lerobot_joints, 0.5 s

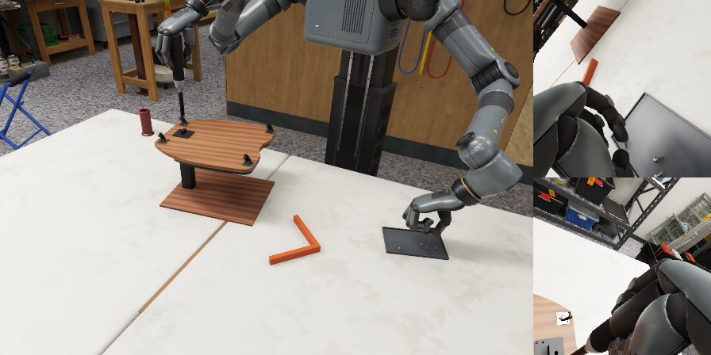R joints 38 35 -27 115 18 -101 56, 612 -178 1129, 9 -3 -100, 96 -25 9, 18, tips 12 28 123, 25 65 124, 6 61 123, -14 43 57. L joints -10 52 5 88 89 -71 -89, 420 473 813, 13 5 -99, -32 95 1, 0, tips 17 -35 107, 25 -58 109, 6 -44 75, -13 -40 67. Torso joints 738. Base. Camera 1198 638 1406, -64 -55 -54, -66 75 2
{"right_j1.pos": 38.2, "right_j2.pos": 35.5, "right_j3.pos": -27.3, "right_j4.pos": 114.6, "right_j5.pos": 18.1, "right_j6.pos": -101.2, "right_j7.pos": 55.5, "right_grip.pos": 19, "right_thumb_x.pos": 12.0, "right_thumb_y.pos": 28.3, "right_thumb_z.pos": 122.8, "right_index_x.pos": 25.2, "right_index_y.pos": 65.0, "right_index_z.pos": 124.0, "right_middle_x.pos": 5.6, "right_middle_y.pos": 61.2, "right_middle_z.pos": 123.4, "right_ring_x.pos": -13.5, "right_ring_y.pos": 42.7, "right_ring_z.pos": 56.7, "left_j1.pos": -9.6, "left_j2.pos": 51.9, "left_j3.pos": 4.5, "left_j4.pos": 88.1, "left_j5.pos": 88.8, "left_j6.pos": -71.3, "left_j7.pos": -89.3, "left_grip.pos": 0, "left_thumb_x.pos": 17.2, "left_thumb_y.pos": -34.9, "left_thumb_z.pos": 107.3, "left_index_x.pos": 25.0, "left_index_y.pos": -58.5, "left_index_z.pos": 109.0, "left_middle_x.pos": 5.6, "left_middle_y.pos": -44.0, "left_middle_z.pos": 74.7, "left_ring_x.pos": -13.1, "left_ring_y.pos": -40.1, "left_ring_z.pos": 66.8, "t1.pos": 738.1, "forward.pos": 0.0, "left.pos": 0.0, "turn_left.pos": 0.0}

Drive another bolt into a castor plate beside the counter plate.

{"right_j1.pos": 38.3, "right_j2.pos": 35.5, "right_j3.pos": -27.2, "right_j4.pos": 114.8, "right_j5.pos": 18.2, "right_j6.pos": -101.4, "right_j7.pos": 55.5, "right_grip.pos": 4, "right_thumb_x.pos": 19.3, "right_thumb_y.pos": 63.8, "right_thumb_z.pos": 108.0, "right_index_x.pos": 24.1, "right_index_y.pos": 47.6, "right_index_z.pos": 117.2, "right_middle_x.pos": 5.6, "right_middle_y.pos": 45.7, "right_middle_z.pos": 115.2, "right_ring_x.pos": -13.3, "right_ring_y.pos": 42.1, "right_ring_z.pos": 56.9, "left_j1.pos": -7.7, "left_j2.pos": 52.6, "left_j3.pos": 0.2, "left_j4.pos": 87.4, "left_j5.pos": 83.1, "left_j6.pos": -70.0, "left_j7.pos": -82.5, "left_grip.pos": 0, "left_thumb_x.pos": 17.9, "left_thumb_y.pos": -34.7, "left_thumb_z.pos": 108.1, "left_index_x.pos": 24.8, "left_index_y.pos": -58.6, "left_index_z.pos": 108.9, "left_middle_x.pos": 5.6, "left_middle_y.pos": -44.0, "left_middle_z.pos": 74.2, "left_ring_x.pos": -13.3, "left_ring_y.pos": -40.1, "left_ring_z.pos": 66.3, "t1.pos": 738.3, "forward.pos": 0.0, "left.pos": 0.0, "turn_left.pos": 0.0}
